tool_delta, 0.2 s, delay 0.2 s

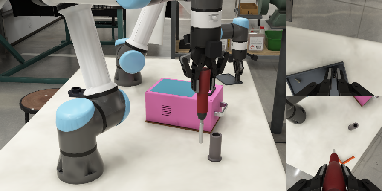R 151 347 929, 0 100 0, 93 0 36, 37. L 475 659 1843, 2 100 0, 2 0 -100, 10. Camera 690, -1 38 93, 100 2 0

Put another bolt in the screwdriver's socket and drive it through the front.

R500500499500500500491 L500500502500500500490
